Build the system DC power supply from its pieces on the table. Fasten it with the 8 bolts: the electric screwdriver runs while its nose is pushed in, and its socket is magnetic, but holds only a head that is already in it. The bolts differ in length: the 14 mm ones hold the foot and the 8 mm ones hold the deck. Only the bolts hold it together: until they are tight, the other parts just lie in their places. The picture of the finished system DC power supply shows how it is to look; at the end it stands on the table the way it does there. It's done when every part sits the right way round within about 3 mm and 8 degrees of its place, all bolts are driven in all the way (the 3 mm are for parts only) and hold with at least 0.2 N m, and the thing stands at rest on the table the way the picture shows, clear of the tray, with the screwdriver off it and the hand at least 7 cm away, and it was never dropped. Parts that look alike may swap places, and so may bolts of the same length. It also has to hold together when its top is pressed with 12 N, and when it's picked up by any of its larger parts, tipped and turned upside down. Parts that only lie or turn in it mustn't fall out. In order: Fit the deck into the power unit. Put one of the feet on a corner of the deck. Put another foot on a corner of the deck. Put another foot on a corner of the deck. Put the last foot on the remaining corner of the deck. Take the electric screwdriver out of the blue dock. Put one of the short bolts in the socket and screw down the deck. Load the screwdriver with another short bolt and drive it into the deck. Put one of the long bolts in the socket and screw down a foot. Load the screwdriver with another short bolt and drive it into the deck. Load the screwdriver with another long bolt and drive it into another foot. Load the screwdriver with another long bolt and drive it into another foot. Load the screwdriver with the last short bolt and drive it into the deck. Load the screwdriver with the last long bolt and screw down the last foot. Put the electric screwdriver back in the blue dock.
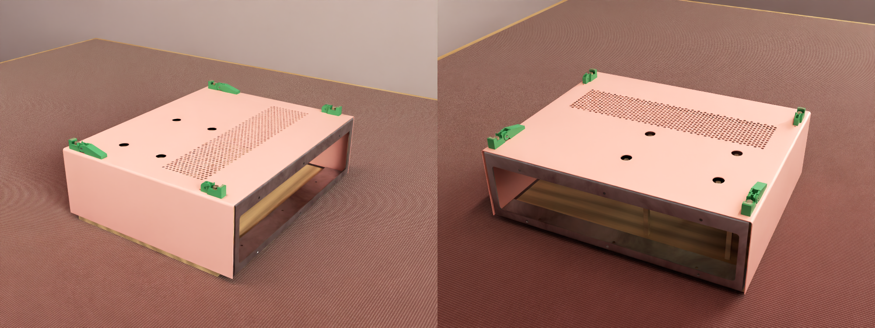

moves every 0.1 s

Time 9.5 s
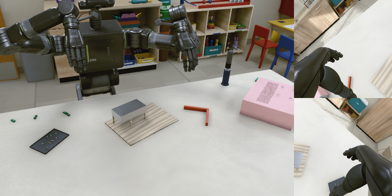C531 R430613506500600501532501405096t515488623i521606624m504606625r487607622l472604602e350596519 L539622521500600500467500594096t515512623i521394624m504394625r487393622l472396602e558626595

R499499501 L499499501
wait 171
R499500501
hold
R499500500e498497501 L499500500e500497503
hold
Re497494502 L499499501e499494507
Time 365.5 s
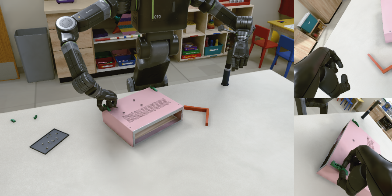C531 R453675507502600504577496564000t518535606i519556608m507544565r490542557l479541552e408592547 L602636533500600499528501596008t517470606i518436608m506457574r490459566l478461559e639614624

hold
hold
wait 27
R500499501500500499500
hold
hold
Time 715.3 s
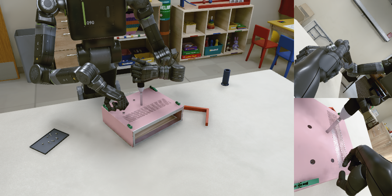C531 R464669494507599487600493503003t518534606i518560607m506544574r490540566l478539559e373642534 L480626526412494547546510588000t566406580i521456579m505462574r489465572l471451578e521645600

R452507488503488502500 L499479500
R447508486503486502500 L499477500
R446508486503485502500 L498482501
R446509487504486502500 L499489501
R446509488504486503500
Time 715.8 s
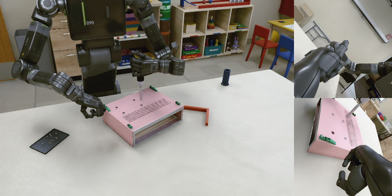C531 R438673487507600494596495526003t518534606i518560607m506544574r490540566l478539559e355635529 L480618525412493547546509588000t566406580i521456579m505462574r489465572l471451578e523644599

R446510488504486503500e480487496 L500498501500500500500
R446510488504486502500
R446511488504486502500 L500499501
R448510487503485503500
R448509486503485503500
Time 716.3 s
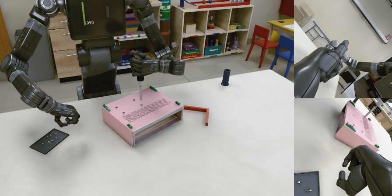C531 R410679480503600501587496549003t518534606i518560607m506544574r490540566l478539559e346628526 L480618525412492547546509588000t566406580i521456579m505462574r489465572l471451578e523644599

R448510485503486503500
R449509486503486503500
R453508489503487503500
R462506492502489502500
R474505495502493502500
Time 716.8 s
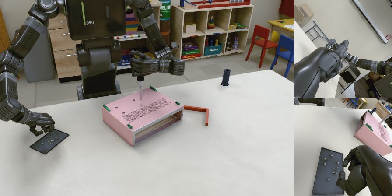C531 R386684473499600507574496568003t518534606i518560607m506544574r490540566l478539559e346622520 L480618525412492547546509588000t566406580i521456579m505462574r489465572l471451578e523644599

R486502498501496501500
hold
hold
hold
hold
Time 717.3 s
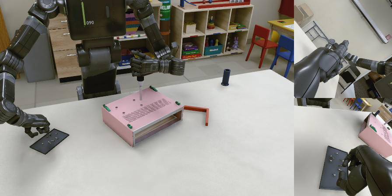C531 R382684472498600508571496570003t518534606i518560607m506544574r490540566l478539559e346621519 L480618525412492547546509588000t566406580i521456579m505462574r489465572l471451578e523644599

hold
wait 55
R500501500
R500511500500499501500
R501522501500498501500
R501528501500497500500
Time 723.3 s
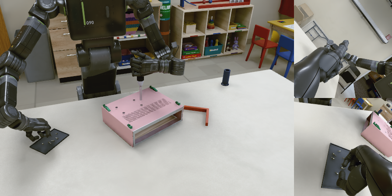C531 R382691472497600508570496571003t518534606i518560607m506544574r490540566l478539559e349622518 L480618525412492547546509588000t566406580i521456579m505462574r489465572l471451578e523644599

R500528500
R501522501499499500500
R501515502
hold
R501501501
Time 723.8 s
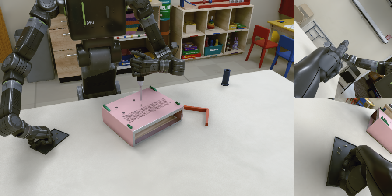C531 R383699472497600507569497572003t518534606i518560607m506544574r490540566l478539559e355624517 L480618525412492547546509588000t566406580i521456579m505462574r489465572l471451578e523644599

R501500501
hold
Rt499499501
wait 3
Rt499504501i500496501
Rt500504501
Ri500495500
R500500501t500502500i500495500
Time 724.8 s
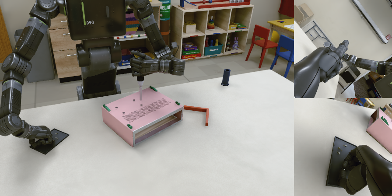C531 R383699472497600507569497572000t518538606i519556608m506544574r490540566l478539559e355624517 L480618525412492547546509588000t566406580i521456579m505462574r489465572l471451578e523644599

Ri501495500
R500499501t500501500i500498500
Rt500500499i500498499
Rt500502499i500497499m500500497r500500497l501501498
hold
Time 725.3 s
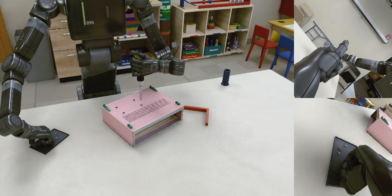C531 R383699472497600507569497572000t517539606i519552607m506544573r490540566l479539559e355624517 L480618525412492547546509588000t566406580i521456579m505462574r489465572l471451578e523644599

Rm500500497r500500497l501500497
Ri501497499m500500497r500500497l500500498
Rt501503499m500500497l500500498e504504502
Rt500502499m500500497r500501498l500501498
R500500502i500498499
